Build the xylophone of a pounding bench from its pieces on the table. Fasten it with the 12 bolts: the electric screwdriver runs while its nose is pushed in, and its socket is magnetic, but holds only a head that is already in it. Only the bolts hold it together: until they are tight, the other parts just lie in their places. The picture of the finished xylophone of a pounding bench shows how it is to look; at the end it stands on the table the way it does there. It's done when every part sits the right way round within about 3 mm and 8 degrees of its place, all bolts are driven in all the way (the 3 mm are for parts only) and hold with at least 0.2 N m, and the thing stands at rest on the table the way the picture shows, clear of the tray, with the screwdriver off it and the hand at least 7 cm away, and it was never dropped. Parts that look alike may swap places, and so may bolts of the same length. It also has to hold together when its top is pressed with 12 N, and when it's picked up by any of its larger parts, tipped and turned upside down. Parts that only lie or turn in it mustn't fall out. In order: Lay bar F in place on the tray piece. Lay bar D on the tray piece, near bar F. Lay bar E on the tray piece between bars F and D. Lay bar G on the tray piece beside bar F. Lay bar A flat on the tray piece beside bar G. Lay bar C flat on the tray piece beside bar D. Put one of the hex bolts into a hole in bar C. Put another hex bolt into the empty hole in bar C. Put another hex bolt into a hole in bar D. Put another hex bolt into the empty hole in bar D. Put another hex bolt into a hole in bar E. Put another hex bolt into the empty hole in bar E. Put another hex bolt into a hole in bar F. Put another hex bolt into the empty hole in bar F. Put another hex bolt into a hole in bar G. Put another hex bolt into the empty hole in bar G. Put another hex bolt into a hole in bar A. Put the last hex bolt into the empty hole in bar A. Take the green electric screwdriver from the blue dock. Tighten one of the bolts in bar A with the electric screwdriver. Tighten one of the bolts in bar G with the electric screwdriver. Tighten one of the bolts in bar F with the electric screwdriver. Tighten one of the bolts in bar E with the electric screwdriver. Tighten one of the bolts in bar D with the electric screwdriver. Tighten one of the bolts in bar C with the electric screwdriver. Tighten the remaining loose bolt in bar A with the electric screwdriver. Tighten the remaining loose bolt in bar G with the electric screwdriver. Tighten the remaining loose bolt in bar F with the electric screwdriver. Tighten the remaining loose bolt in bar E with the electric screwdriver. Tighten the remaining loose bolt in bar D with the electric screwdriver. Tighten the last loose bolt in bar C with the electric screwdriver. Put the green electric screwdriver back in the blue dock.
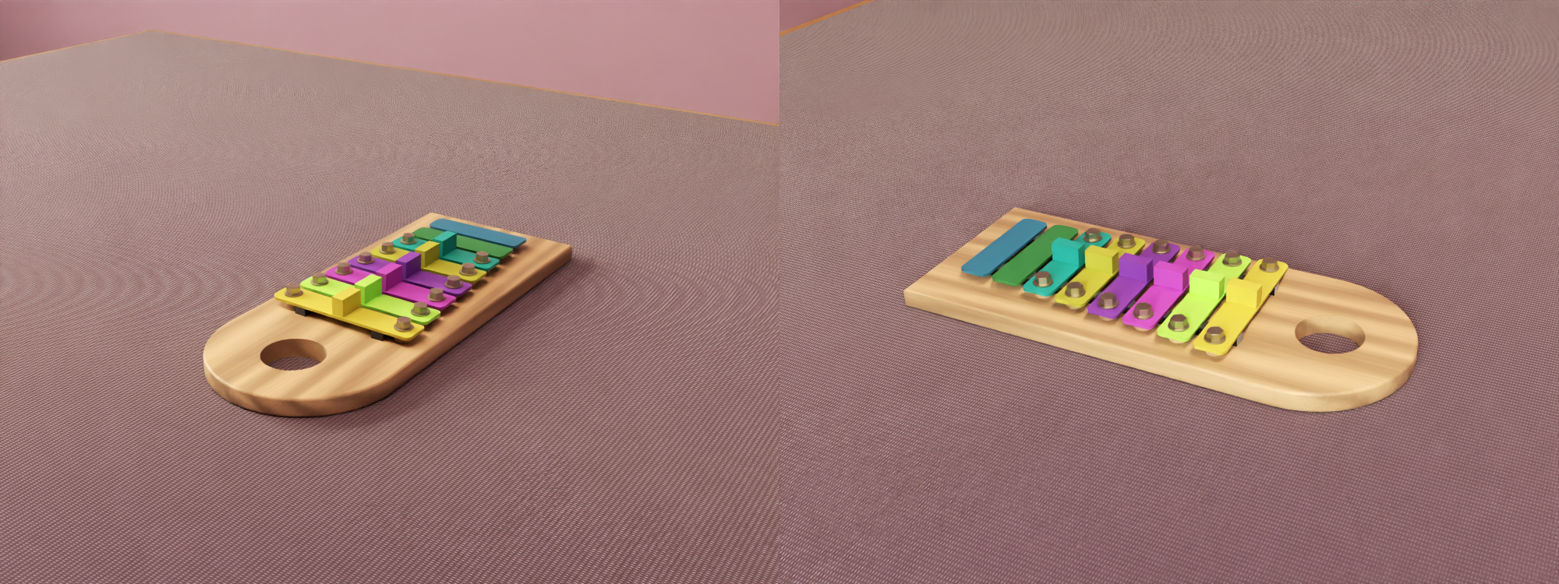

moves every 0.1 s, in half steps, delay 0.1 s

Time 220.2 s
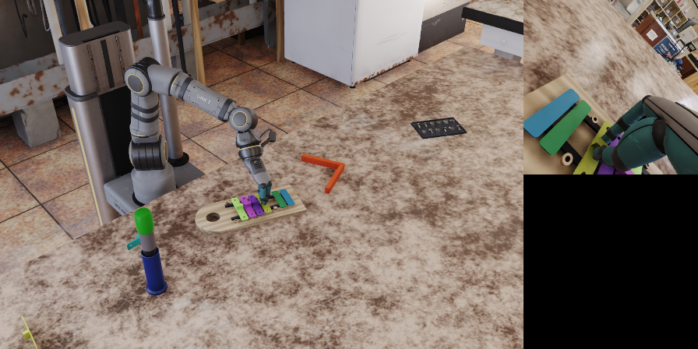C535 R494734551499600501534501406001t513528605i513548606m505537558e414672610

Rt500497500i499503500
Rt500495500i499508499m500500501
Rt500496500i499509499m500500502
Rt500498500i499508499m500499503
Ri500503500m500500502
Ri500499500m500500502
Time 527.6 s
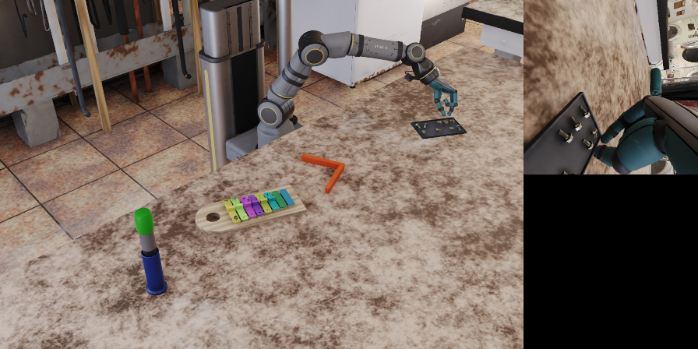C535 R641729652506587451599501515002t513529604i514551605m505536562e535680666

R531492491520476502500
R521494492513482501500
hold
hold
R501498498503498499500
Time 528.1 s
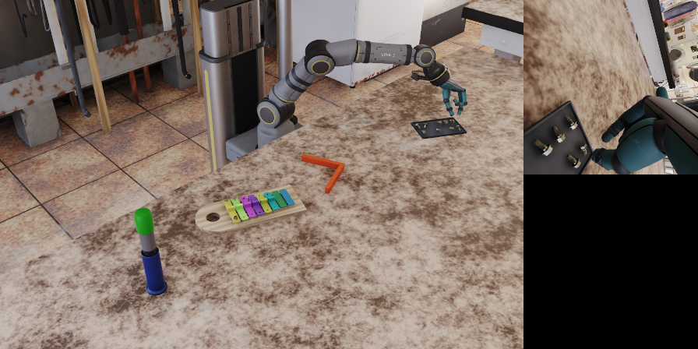C535 R646728651511591460596500527004t513527604i513552605m505536562e538684660

hold
hold
hold
hold
hold
hold
hold
hold
hold
R498500499
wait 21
R496498500500502500500
R490498501500506500500
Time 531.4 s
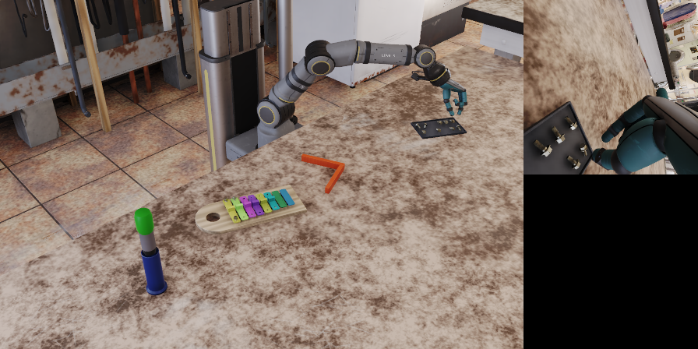C535 R646728651511592461596500527004t513527604i513552605m505536562e538684660

R481498505500512500500
R470498508500522500500
R457498509500530500500
R444498511500538500500
R436498513500542500500
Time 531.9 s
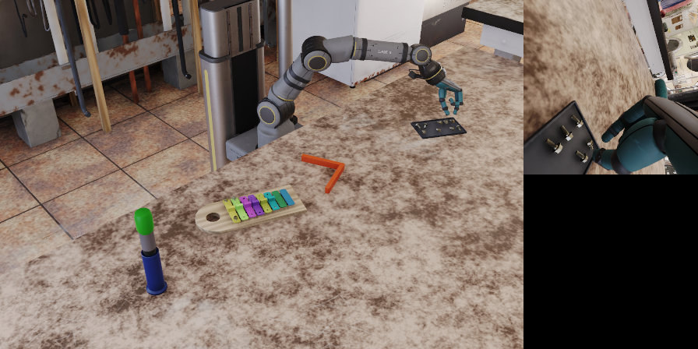C535 R641728653506592460599500515004t513527604i513552605m505536562e533680665

R432496513500546500500
R433496511500546500500
R438496510500542500500
R448498509500536500500
R461498507499526502500
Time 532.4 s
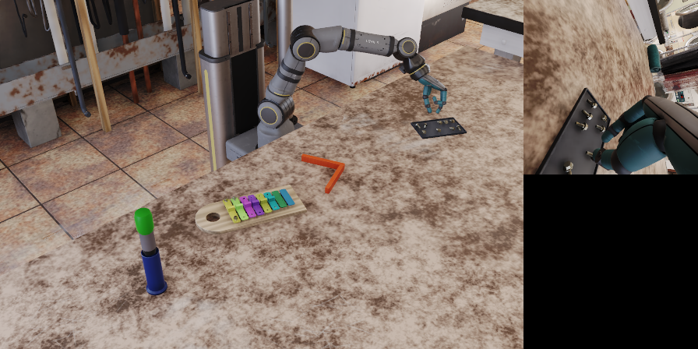C535 R628728655495592460599500487004t513527604i513552605m505536562e526675671

R475498503499518502500
R486498501
hold
hold
R498500499
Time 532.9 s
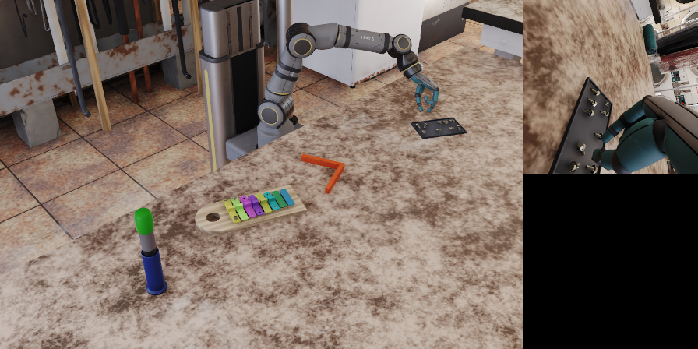C535 R623727656489591460597500474004t513527604i513552605m505536562e524674674

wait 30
R501502498499500502500
R501506498492500505500
R504514498483500509500
R505520496473500514500
R507526497465498516500
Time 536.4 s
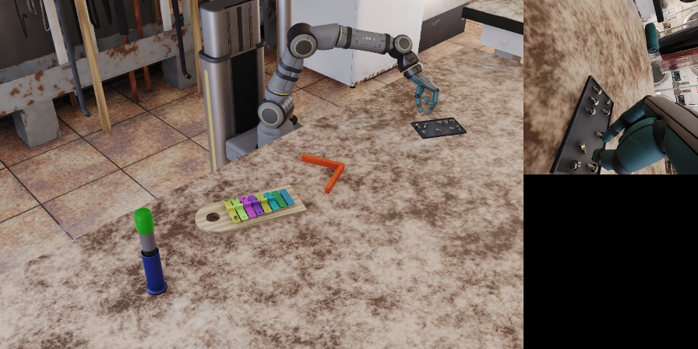C535 R623729656486589456597502474004t513527604i513552605m505536562e527675673

R508530495461498519500
R508532495461498519500
R507532497464498518500e545522499
R504530498470498515500
R504528498480498509500
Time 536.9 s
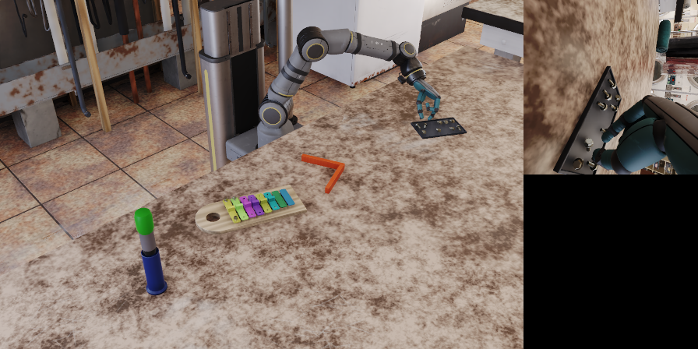C535 R624735655477572435596508474004t513527604i513552605m505536562e535679674

R501524498
R499518497
hold
hold
hold
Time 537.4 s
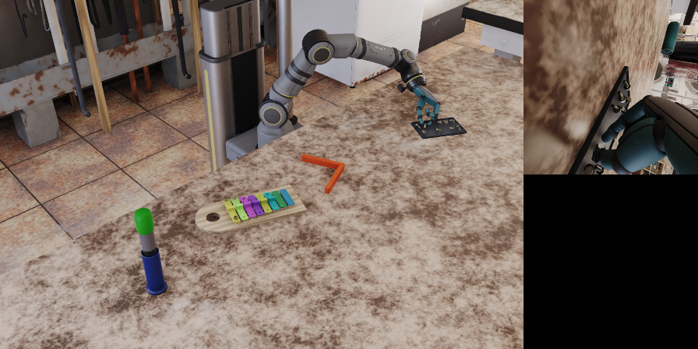C535 R624739654475567430596509474004t513527604i513551605m505536562e537680674

hold
hold
hold
hold
hold
hold
hold
Ri499500500
hold
hold
hold
hold
hold
hold
hold
hold
Ri500501500
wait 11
R498500499499500495500
R496498500496500484500
R496496500496500484500
hold
R498498496499500495500
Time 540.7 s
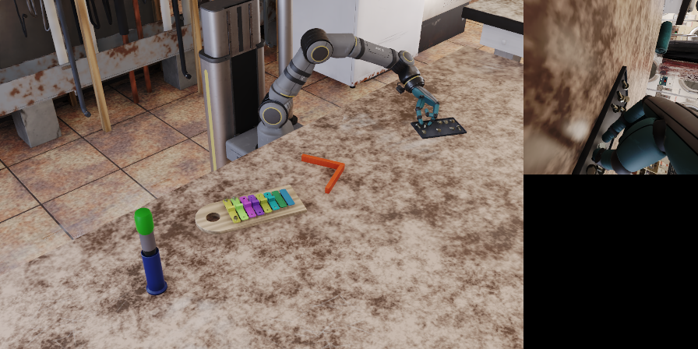C535 R624738654480567429597502474004t513527604i513552605m505536562e535679674

R498500492i500499500
hold
hold
hold
hold
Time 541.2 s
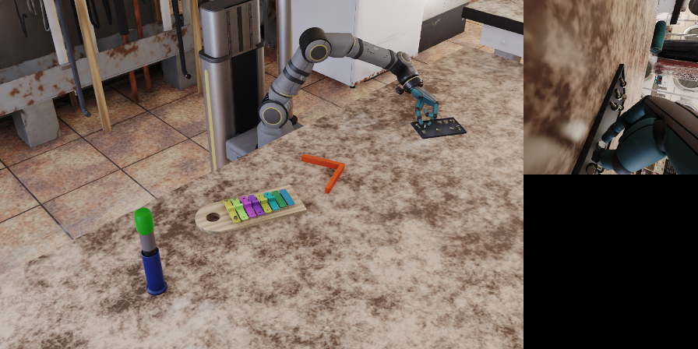C535 R624738654481567428597501474004t513527604i513551605m505536562e535679674

Ri500501500
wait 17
R498498499497500489500
R497498498494500475500
R496500500493500473500
hold
R498500499499498490500
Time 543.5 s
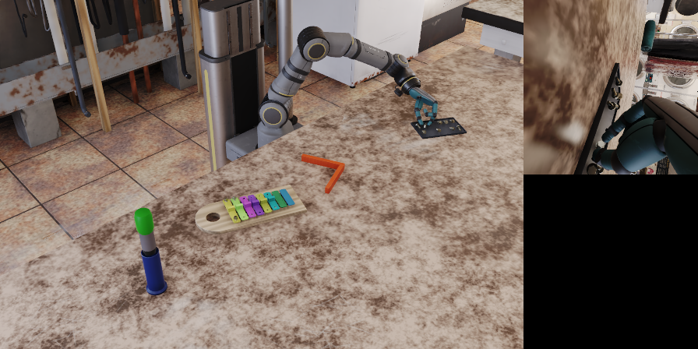C535 R624738654488566426596489474004t513527604i513552605m505536562e533678675

hold
hold
R499500497500500500500i500499500
Rt500504500i500495500
hold
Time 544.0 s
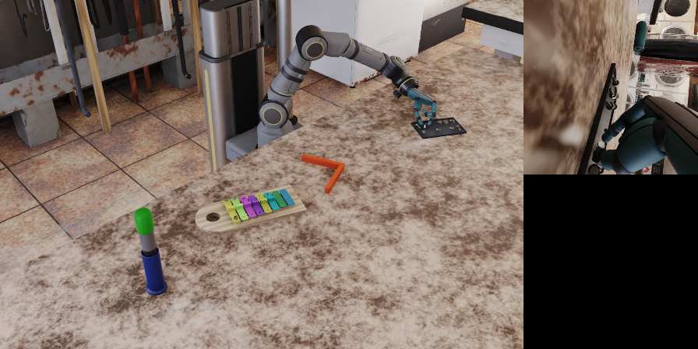C535 R624738654490567426596487475004t513527604i513551605m505536562e532678675

Rt500504500i500495500
Rt500501500
Rm500500499
Ri500498499
hold
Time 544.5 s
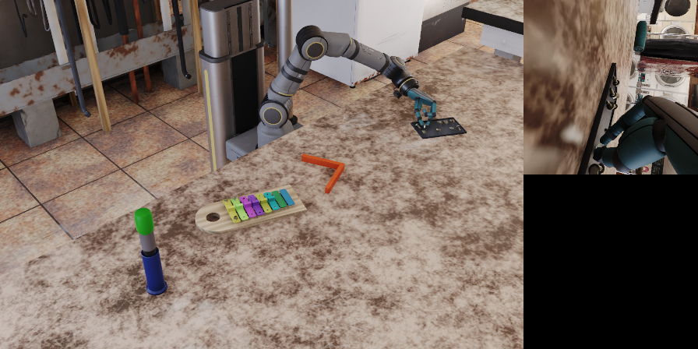C535 R624739654490566426596487475000t512529605i513547606m505537562e532678675

Ri500499499m500500499
hold
hold
hold
hold
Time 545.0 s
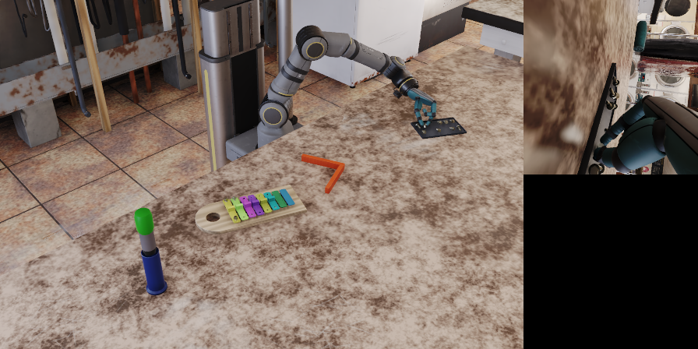C535 R624739654490566426596487475000t512529605i513547605m505537561e532678675

Rt501501500
hold
hold
Rt501501499
hold
hold
